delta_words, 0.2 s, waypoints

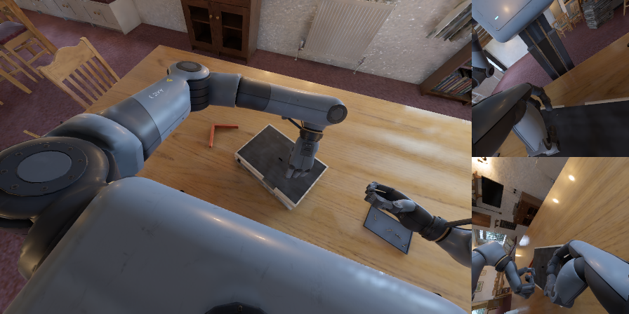R 382 457 125, -96 -5 28, 20 58 79, 0, tips 17 39 108, 24 50 109, 6 44 72, -13 41 64. L 188 525 225, -4 100 -4, 24 4 97, 16, tips 17 -24 108, 26 -69 109, 6 -44 75, -13 -41 66. Base. Head 21 62. Camera 650, 0 88 47, 100 0 0

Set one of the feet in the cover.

R right 0 open 1t500501500i500499499m500500499r500500500 L down 1 near 48 ccw 13 open 1t500500501i500500500m500500500r500500500 B500500500
